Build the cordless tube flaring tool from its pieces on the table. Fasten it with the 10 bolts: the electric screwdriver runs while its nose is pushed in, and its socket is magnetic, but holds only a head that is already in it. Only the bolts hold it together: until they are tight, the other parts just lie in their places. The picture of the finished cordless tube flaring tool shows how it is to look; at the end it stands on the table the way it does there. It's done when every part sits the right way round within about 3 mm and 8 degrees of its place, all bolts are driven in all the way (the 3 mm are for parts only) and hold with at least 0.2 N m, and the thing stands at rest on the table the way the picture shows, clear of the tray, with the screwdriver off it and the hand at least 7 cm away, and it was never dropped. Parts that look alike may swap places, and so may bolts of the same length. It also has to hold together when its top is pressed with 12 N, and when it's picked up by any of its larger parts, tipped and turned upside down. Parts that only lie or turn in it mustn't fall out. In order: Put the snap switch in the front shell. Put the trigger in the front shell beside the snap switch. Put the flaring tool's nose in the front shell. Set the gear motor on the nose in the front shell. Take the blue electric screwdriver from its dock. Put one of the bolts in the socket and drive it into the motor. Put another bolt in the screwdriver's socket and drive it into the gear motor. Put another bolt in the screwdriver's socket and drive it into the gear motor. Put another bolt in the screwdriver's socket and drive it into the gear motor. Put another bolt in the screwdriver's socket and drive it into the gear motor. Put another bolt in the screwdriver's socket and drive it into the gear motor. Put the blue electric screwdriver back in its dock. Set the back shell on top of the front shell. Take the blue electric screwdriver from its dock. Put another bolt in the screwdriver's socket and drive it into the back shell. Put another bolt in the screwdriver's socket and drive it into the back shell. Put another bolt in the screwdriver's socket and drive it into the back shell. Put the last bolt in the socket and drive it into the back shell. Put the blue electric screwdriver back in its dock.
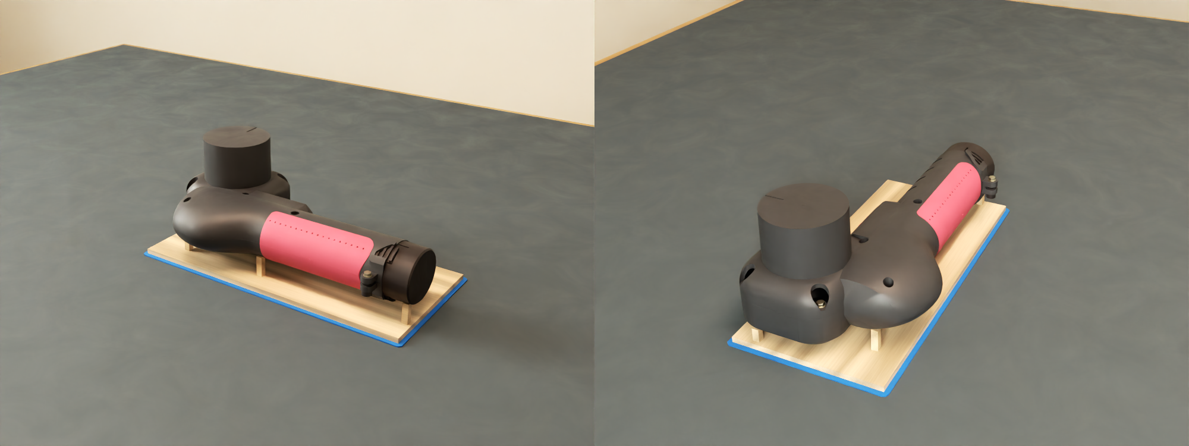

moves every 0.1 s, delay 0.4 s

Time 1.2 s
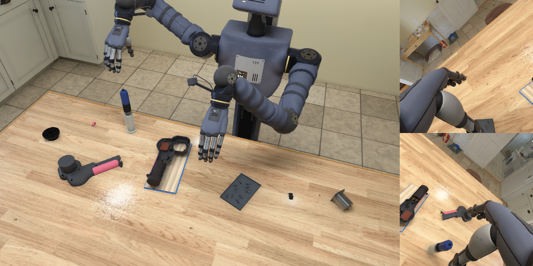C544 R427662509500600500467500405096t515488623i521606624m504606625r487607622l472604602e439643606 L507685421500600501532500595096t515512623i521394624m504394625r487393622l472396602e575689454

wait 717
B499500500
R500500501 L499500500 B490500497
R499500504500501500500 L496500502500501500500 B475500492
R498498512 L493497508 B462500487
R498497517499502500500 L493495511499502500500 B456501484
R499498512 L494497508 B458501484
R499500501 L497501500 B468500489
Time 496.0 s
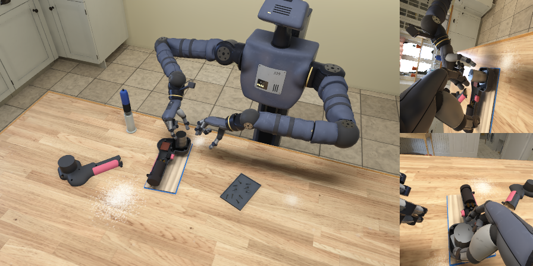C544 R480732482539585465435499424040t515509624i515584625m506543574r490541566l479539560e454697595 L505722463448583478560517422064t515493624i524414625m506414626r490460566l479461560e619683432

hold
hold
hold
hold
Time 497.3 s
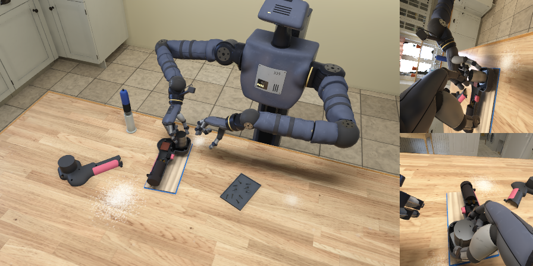C544 R480736481539585464435498424034t515513624i515580625m506544574r490541566l479539560e455698595 L505722463448583478560517422064t515493624i524414625m506414626r490460566l479461560e619683432

Rt500504500
Rt500504500
Rt500500501
Rt501506499i501491499m500500499l500500499
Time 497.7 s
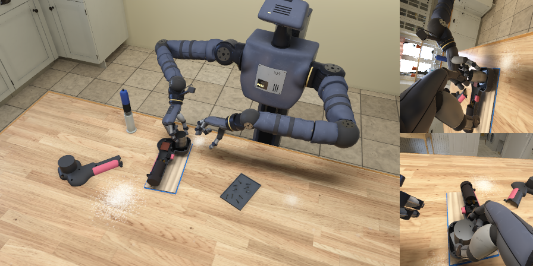C544 R480736481539585464435498424028t515517624i515576626m506544574r490541566l479539560e455698595 L505722463448583478560517422064t515493624i524414625m506414626r490460566l479461560e619683432

Rt501514497i502484497m500500497r500500497l500500498
Rt501520495i502479495l500500497
Rm500500497
Rt501520495i502480495m500500497r500500497l501501497
Rm500500497
Rm500500497r500500497l500501498
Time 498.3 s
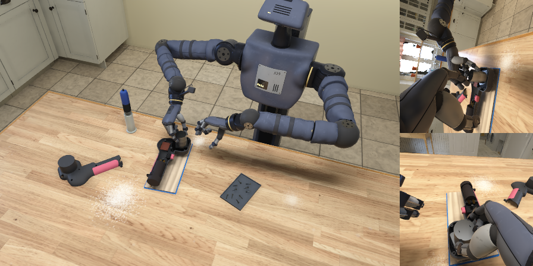C544 R480736481539585464435498424024t515520624i515574625m506544572r490541564l479539558e455698595 L505722463448583478560517422064t515493624i524414625m506414626r490460566l479461560e619683432

Rt502519496m500500497r499500497l500500498
Rm500500497l500500498
Rm500500497r500501497l500500498
Rm500500497r500501498l500501498
hold
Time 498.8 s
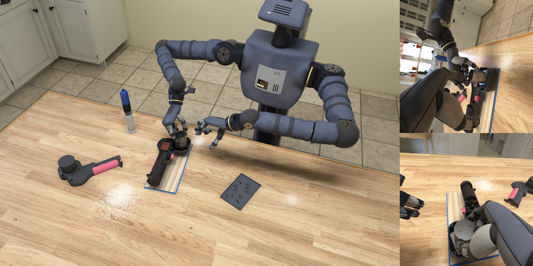C544 R480736481539585464435498424023t515521624i514574625m506544567r490541560l479540554e455698595 L505722463448583478560517422064t515493624i524414625m506414626r490460566l479461560e619683432

Rm500501498r500501499l500501499
hold
Rr500501499l500501499
Rr499501499
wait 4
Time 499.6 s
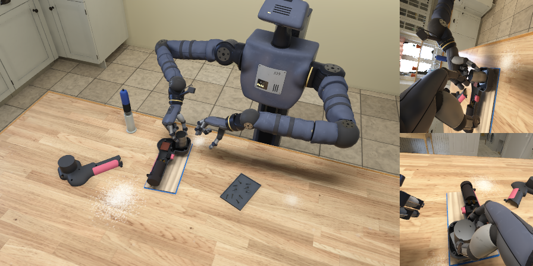C544 R480736481539585464435498424023t515521624i514573625m506545562r489543556l478542551e455698595 L505722463448583478560517422064t515493624i524414625m506414626r490460566l479461560e619683432

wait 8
Rt501519495
hold
hold
hold
hold
R500498500
R500492500
R499484500501499500500
R496474498501496501500t503520496
R494469497502494501500
R495480497503494500500t504520496
R497495497502496500500
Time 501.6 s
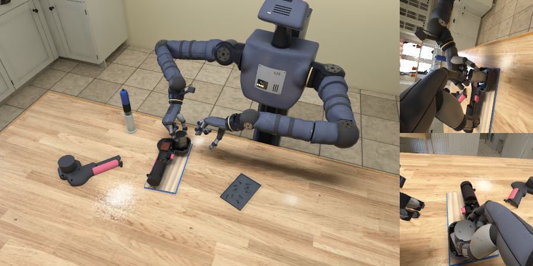C544 R480734481539585465435499424023t513521624i514573625m506545562r489543556l478542551e455698595 L505722462448583478560517422064t515493624i524414625m506414626r490460566l479461560e619683432

R499506499
R500507501
R501504501t504520495
R501499501
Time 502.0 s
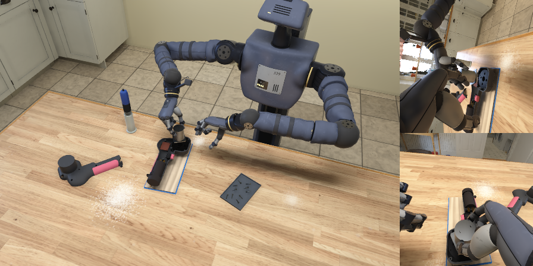C544 R477726480541587472441501419024t513521624i514573625m506545562r489543556l478542551e454700591 L505722462448583478560517422064t515493624i524414625m506414626r490460566l479461560e619683432

hold
hold
hold
hold
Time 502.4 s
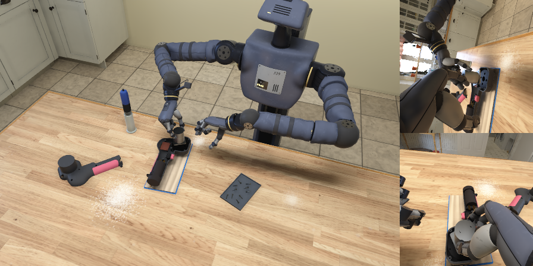C544 R477729480541587472441501419024t513521624i514573625m506545562r489543556l478542551e454700592 L505722463448583478560517422064t515493624i524414625m506414626r490460566l479461560e619683432

hold
hold
hold
Rt504520495
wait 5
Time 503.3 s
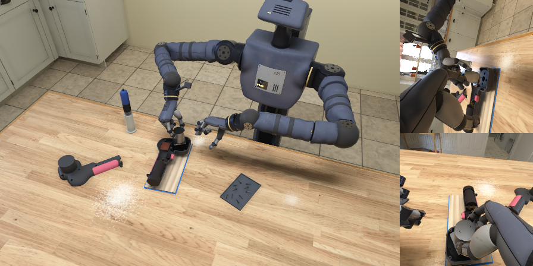C544 R477729480541587471441501419024t514521624i514573625m506545562r489543556l478542551e454700592 L505722462448583478560517422064t515493624i524414625m506414626r490460566l479461560e619683432

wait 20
Ri503480496
hold
hold
Ri503480495
hold
hold
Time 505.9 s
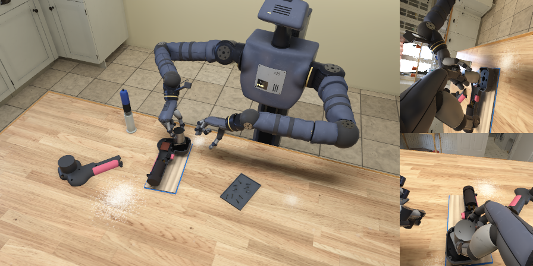C544 R477729480541587471441501419024t514521624i514574625m506545562r489543556l478542551e454700592 L505722462448583478560517422064t515493624i524414625m506414626r490460566l479461560e619683432

hold
hold
hold
hold
hold
Rt504520495
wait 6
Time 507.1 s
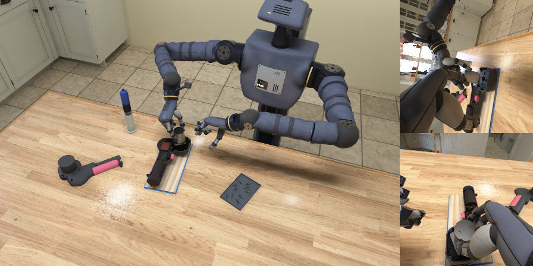C544 R477729480541587471441501419024t515521624i514573625m506545562r489543556l478542551e454700592 L505722462448583478560517422064t515493624i524414625m506414626r490460566l479461560e619683432

hold
hold
hold
hold
hold
hold
hold
hold
hold
hold
hold
hold
hold
hold
Rt503520495
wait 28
R501499500
R502503499501499501500
R503506499
R503505499501500502500
R503503500
R502500501
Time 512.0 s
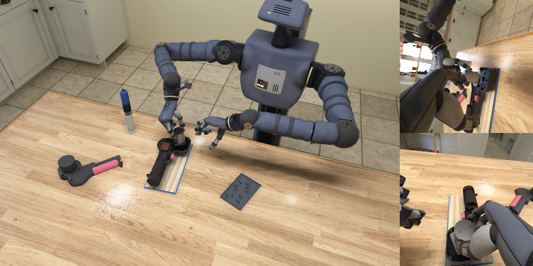C544 R478730480540587472442501419024t515521624i514573625m506545562r489543556l478542551e454701591 L505722462448583478560517422064t515493624i524414625m506414626r490460566l479461560e619683432

hold
hold
hold
hold
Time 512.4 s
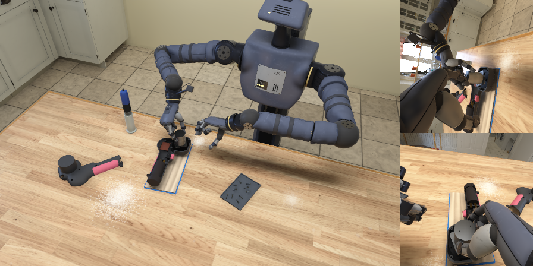C544 R479733480539588473442501419024t515521624i514573625m506545562r489543556l478542551e454703590 L505722462448583478560517422064t515493624i524414625m506414626r490460566l479461560e619683432

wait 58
R500499501
R499502501501499501500
R499503501
R500502500
R501502501
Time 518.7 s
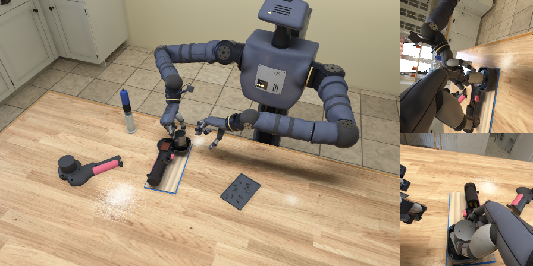C544 R479733480539588473442501419024t515521624i514573625m506545562r489543556l478542551e454703590 L505722462448583478560517422064t515493624i524414625m506414626r490460566l479461560e619683432

R501501501
hold
hold
R500498500
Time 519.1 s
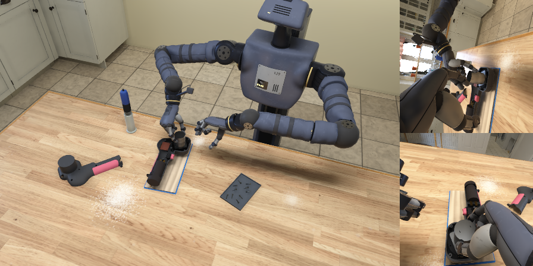C544 R478735480539589474442502418024t515521624i514573625m506545562r489543556l478542551e454703590 L505722462448583478560517422064t515493624i524414625m506414626r490460566l479461560e619683432

hold
hold
hold
hold
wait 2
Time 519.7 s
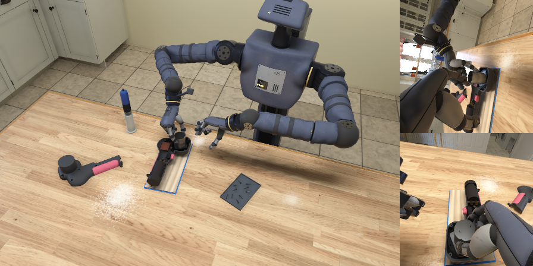C544 R478736480539589474442502418024t515521624i514573625m506545562r489543556l478542551e454703590 L505722462448583478560517422064t515493624i524414625m506414626r490460566l479461560e619683432

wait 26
Rt502521495
hold
hold
hold
Rt503520495
hold
hold
hold
hold
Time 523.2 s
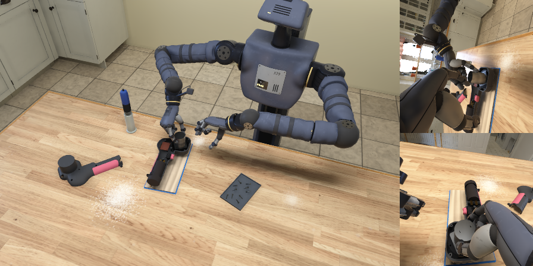C544 R478736480539589474442502418024t514521624i514573625m506545562r489543556l478542551e454703590 L505722462448583478560517422064t515493624i524414625m506414626r490460566l479461560e619683432

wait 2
Ri503481496
R501500501t501510498i501491498
Rt500499500i499500500
Rt500498500i500502500
R500499500t500497500i500502500
Rt500496500i501503500
Rt501491500i501508500m500499503r500499502l500499502
Rt501491500m500498507r500499504l500499503
